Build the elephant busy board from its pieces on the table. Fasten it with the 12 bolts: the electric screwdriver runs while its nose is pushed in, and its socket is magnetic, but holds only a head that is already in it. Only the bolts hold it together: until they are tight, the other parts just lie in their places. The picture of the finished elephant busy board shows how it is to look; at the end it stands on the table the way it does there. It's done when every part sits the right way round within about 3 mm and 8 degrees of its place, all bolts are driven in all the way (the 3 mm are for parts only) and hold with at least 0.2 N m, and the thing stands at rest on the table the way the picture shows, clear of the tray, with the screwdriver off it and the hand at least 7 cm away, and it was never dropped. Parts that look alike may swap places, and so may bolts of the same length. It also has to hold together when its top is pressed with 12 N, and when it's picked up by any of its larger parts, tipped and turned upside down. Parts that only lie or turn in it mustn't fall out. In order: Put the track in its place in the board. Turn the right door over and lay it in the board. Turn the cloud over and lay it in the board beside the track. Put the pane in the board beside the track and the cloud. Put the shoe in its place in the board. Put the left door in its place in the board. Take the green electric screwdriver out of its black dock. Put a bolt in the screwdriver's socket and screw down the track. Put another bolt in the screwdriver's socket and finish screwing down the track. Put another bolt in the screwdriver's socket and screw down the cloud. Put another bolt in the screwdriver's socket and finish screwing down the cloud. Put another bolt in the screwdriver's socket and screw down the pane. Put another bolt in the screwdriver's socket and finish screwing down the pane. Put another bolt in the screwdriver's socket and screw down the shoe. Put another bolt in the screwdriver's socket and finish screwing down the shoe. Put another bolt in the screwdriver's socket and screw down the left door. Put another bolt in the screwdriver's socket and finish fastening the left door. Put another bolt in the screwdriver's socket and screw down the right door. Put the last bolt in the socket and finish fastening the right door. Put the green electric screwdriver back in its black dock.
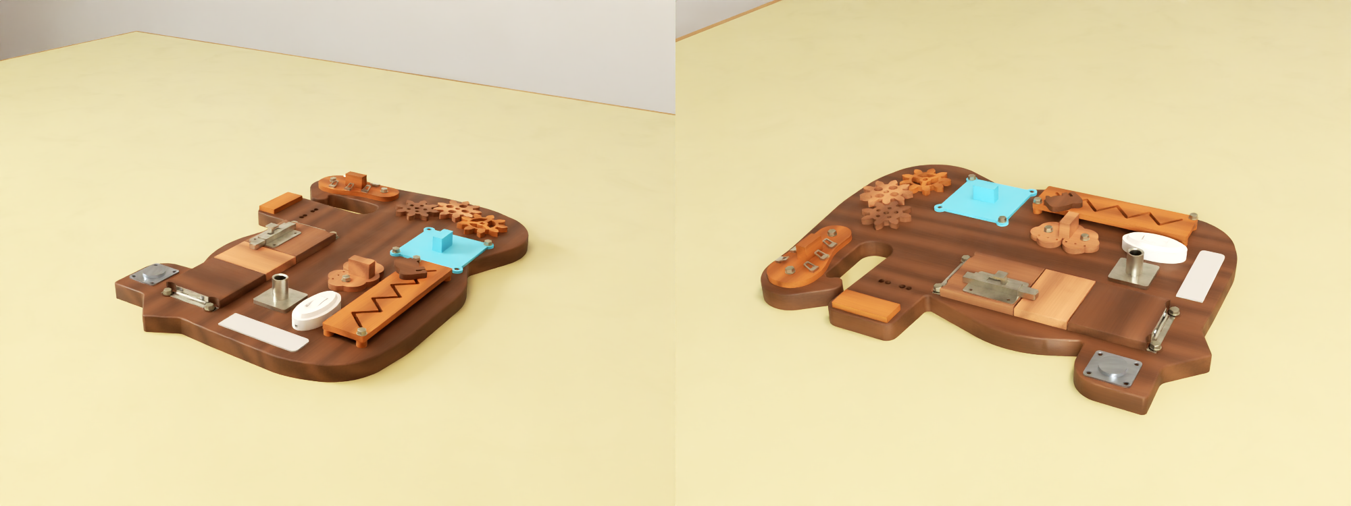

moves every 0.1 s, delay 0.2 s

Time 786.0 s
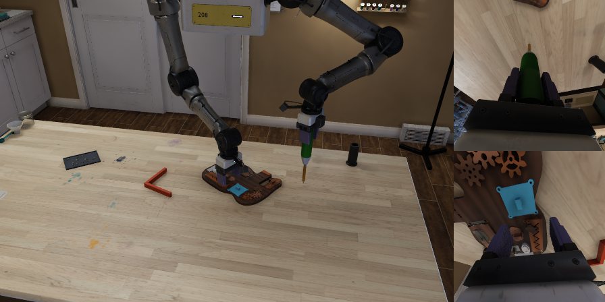C533 R501744582500600501428501431068e455666641 L570691566500600499564501577037e636619608

hold
hold
hold
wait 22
R501503498500500500486
R502508496499499500500e511498498
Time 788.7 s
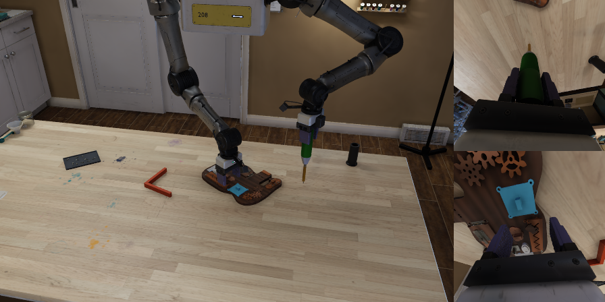C533 R501744582500600501428501431068e455666641 L570691566500600499564501577037e636619608

R502511495
R502513498
R500512498499500501500
R500510499
R502508500
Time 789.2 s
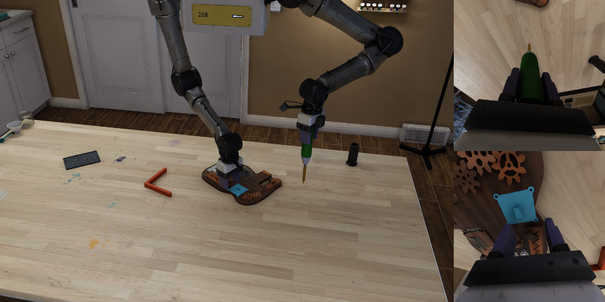C533 R501750580500600500429500430054e459665638 L570691566500600499564501577037e636619608

R501507500
R500505499e498500495
hold
hold
hold
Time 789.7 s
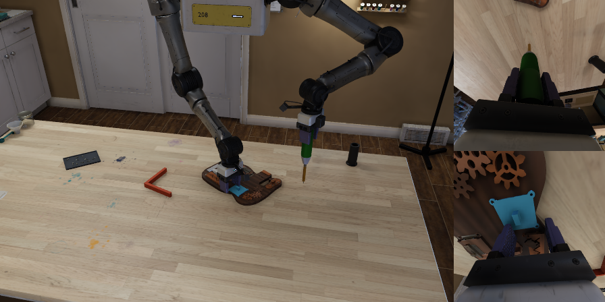C533 R502753580499600500429499430054e459665636 L570691566500600499564501577037e636619608

R501500500500500500460
R501500500500500500460
R501500500500500500460
R500500500
R500500500500500500460
R501500501501500499460
R501500501500500500462
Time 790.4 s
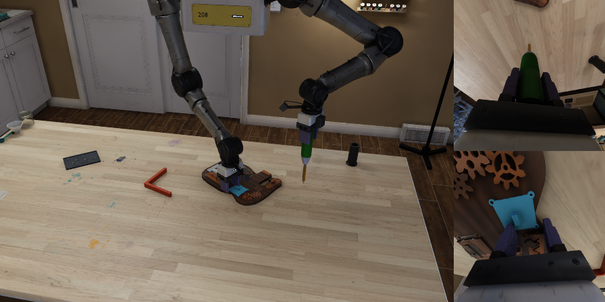C533 R501753580499600499429499430040e459665636 L570691566500600499564501577037e636619608

R500500500500500500500
hold
hold
hold
hold
hold
